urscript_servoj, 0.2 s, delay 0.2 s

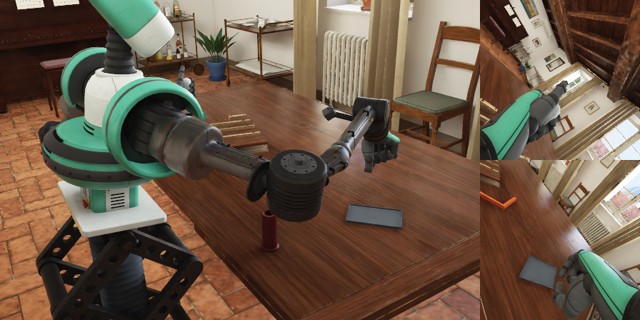R joints 73 65 -61 98 81 -60 0, 569 -277 183, 1 0 -100, 87 49 1, 2, tips 18 35 106, 18 59 108, 7 44 75, -10 40 66, -21 39 60. L joints -28 37 24 125 113 34 18, 464 468 274, 95 -17 25, -15 -98 -11, 0, tips 69 -94 79, 21 -34 76, 5 -28 64, -11 -26 60, -26 -30 66. Torso joints 233. Base. Camera -230 -1033 706, 44 79 -41, 86 -50 -4
servoj([1.2677, 1.1427, -1.0683, 1.7116, 1.4069, -1.0457, -0.0048]) # right
rq_move(251) # right
set_thumb([0.018, 0.035, 0.106]) # right
set_index([0.018, 0.059, 0.108]) # right
set_middle([0.007, 0.044, 0.075]) # right
set_ring([-0.010, 0.040, 0.066]) # right
set_little([-0.021, 0.039, 0.060]) # right
servoj([-0.4943, 0.6414, 0.4176, 2.1831, 1.9671, 0.5881, 0.3082]) # left
rq_move(255) # left
set_thumb([0.069, -0.094, 0.079]) # left
set_index([0.021, -0.034, 0.076]) # left
set_middle([0.005, -0.028, 0.064]) # left
set_ring([-0.011, -0.026, 0.060]) # left
set_little([-0.026, -0.030, 0.066]) # left
set_torso([0.233])
set_base([0.000, 0.000, 0.0000])

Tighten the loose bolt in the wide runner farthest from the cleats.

servoj([1.2683, 1.1414, -1.0687, 1.7113, 1.4057, -1.0465, -0.0037]) # right
rq_move(250) # right
set_thumb([0.017, 0.034, 0.106]) # right
set_ring([-0.011, 0.040, 0.066]) # right
set_little([-0.021, 0.039, 0.059]) # right
servoj([-0.4956, 0.6374, 0.4139, 2.1761, 1.9529, 0.5839, 0.3174]) # left
set_thumb([0.064, -0.095, 0.080]) # left
set_index([0.021, -0.034, 0.070]) # left
set_middle([0.005, -0.031, 0.059]) # left
set_ring([-0.011, -0.028, 0.055]) # left
set_little([-0.026, -0.031, 0.061]) # left
